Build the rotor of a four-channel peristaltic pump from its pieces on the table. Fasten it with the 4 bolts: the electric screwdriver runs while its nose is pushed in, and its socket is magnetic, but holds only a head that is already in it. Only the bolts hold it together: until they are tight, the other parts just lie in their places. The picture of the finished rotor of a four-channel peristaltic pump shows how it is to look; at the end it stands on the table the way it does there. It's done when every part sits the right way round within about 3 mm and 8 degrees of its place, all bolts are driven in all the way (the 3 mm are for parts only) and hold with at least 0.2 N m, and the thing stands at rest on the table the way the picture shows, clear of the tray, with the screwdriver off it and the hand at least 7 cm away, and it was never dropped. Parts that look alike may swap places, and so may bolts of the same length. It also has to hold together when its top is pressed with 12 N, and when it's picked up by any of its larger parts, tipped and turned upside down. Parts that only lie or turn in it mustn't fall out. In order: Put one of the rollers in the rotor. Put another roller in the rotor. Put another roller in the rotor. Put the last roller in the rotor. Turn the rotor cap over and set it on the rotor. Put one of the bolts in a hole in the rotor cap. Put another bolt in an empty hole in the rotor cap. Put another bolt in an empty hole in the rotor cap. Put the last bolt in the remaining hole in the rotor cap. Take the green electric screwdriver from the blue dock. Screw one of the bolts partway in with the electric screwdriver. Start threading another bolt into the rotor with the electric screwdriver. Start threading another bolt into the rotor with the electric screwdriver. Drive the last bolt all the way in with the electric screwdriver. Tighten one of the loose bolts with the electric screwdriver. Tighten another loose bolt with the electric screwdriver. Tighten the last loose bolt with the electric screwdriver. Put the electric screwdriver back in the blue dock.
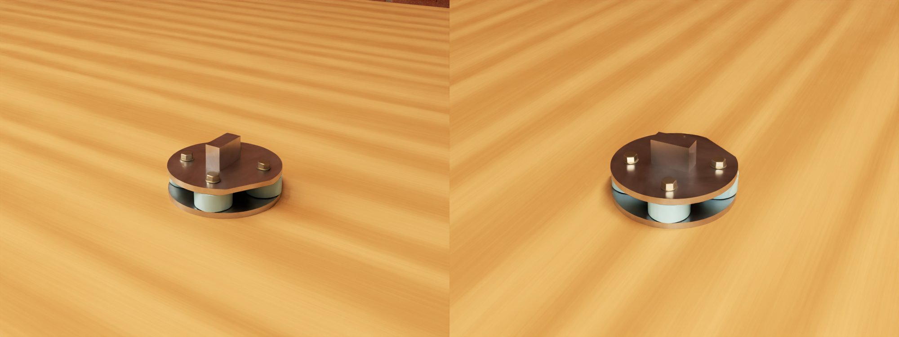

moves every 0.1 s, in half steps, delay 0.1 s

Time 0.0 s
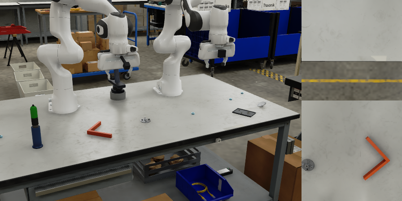C520 R464615646500600500411500454080e390525731 L583608676500600500589500546080e543527786

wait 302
R491502499500500500460 L497508505500500500460
R471506497500502500460 L493524514500502500460
R446510495500504500460 L487546527500506500460
R421512492500506500461 L482568541500508500464
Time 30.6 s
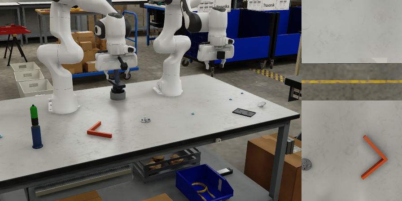C520 R460616645500600500411500455063e390525733 L582612678500600500589500545061e543527786

R405514491500508500500 L475582551500508500500
R397516488500510500500 L470586555500510500500
R394516489500510500500 L469584554500510500500
R391514489499510502500 L470586555500510500500
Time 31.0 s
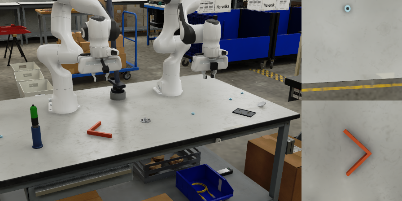C520 R440619643500600500408500460032e387526741 L577629689500600500592500538032e541526789

R393510490499510502500e499508533 L471586553500510500500
R392506492501510503500 L472586551500510500500
R391504494501510503500 L475588551500510500500
R391504494499510502500 L474588550500510500500
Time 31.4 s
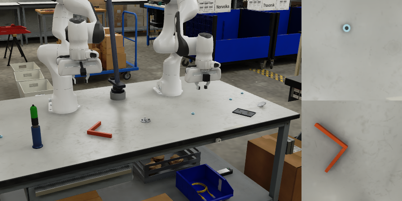C520 R417621641500600500406500467032e386527748 L571648700500600500595500531032e541526789

R392504492499510502500 L473588547500508500500
R394502489500510500500 L475584544498510499500
R395500487502510501500e507498493 L480578537498510499500
R397502488501510503500 L483566529500508500500
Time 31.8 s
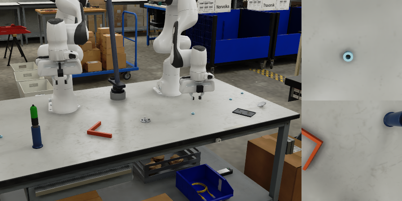C520 R394622639501600500404501474032e385528750 L565666709500600500597500524032e543528782

R397508488501510503500 L489552519
R394512486499510502500 L495538511500502500500
R392518488499510502500 L499524504
R393524490501510503500
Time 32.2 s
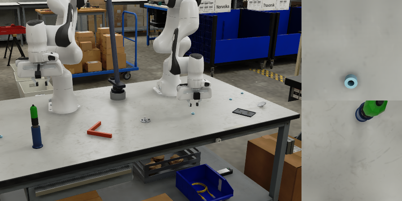C520 R372624636501600500402501480032e386527746 L563676713500600500598500521032e547532774

R396534493501510503500
R402542492499510502500
R407554491499510502500
R410564490501510503500
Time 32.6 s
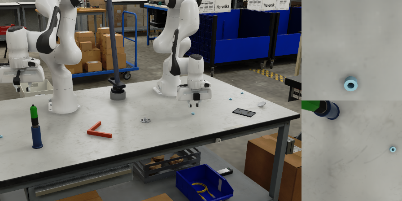C520 R350631634501600500401501487032e382524736 L563677713500600500598500521032e547532773

R417574490501510503500
R426582491499510502500
R435588492499510502500
R443590491499510502500
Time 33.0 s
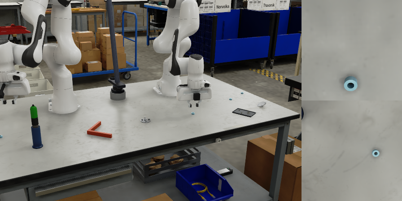C520 R333647632500600501400500494032e372524718 L563677713500600500598500521032e547532773

R449592490499510502500
R453590490499510502500
R460582492499510502500
R470570494497508501500
